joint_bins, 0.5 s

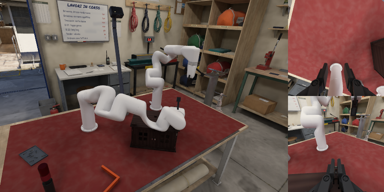R joints 2 66 56 68 28 79 -106, 450 186 220, -73 65 -21, 67 74 -2, 6. L joints 30 -55 -35 132 -29 97 35, 299 470 330, 0 0 -100, 50 -87 0, 40. Camera 1111 -556 762, -74 52 -42, 55 83 5

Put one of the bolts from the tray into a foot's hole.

128 129 128 129 128 127 127 1 128 128 128 128 128 128 128 113
